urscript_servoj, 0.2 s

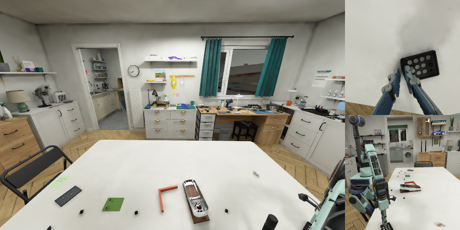R joints 59 53 -1 83 0 41 -89, 329 -509 24, 2 -5 -100, 50 -87 5, 14. Torso joints 327. Base. Head 1 20. Camera 13 137 745, 94 1 -34, 1 -100 0
servoj([1.0307, 0.9248, -0.0104, 1.4501, 0.0046, 0.7101, -1.5588])
rq_move(229)
set_torso([0.327])
set_base([0.000, 0.000, 0.0000])
set_head([0.0149, 0.3491])

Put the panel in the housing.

servoj([1.0305, 0.9263, -0.0105, 1.4499, 0.0042, 0.7090, -1.5587])
rq_move(255)
set_head([0.0149, 0.3509])
